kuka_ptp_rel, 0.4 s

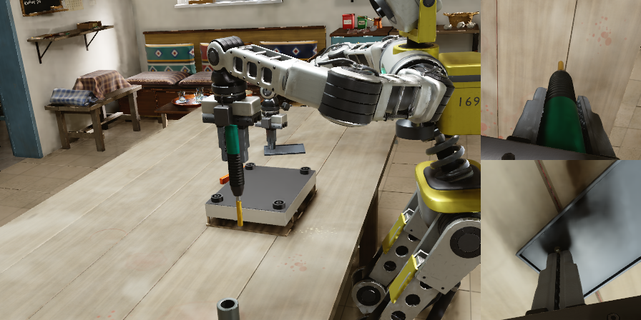R joints 77 62 -103 54 103 -66 -78, 465 -525 17, 2 5 -100, -93 38 1, 2. L joints 114 60 -99 101 -76 99 -65, 430 300 282, 0 0 -100, -96 28 0, 31. Torso joints 384. Base. Camera 217 1303 647, 19 -92 -34, -98 -17 -7

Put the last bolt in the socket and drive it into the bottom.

R: PTP_REL {A1 4.96, A2 4.29, A3 -0.30, A4 15.22, A5 -9.95, A6 1.91, A7 6.81}
R: GRIP(0.1)
L: PTP_REL {A1 -0.02, A2 -0.02, A3 -0.01, A4 -0.05, A5 -0.01, A6 -0.01, A7 -0.03}
L: GRIP(0.0)
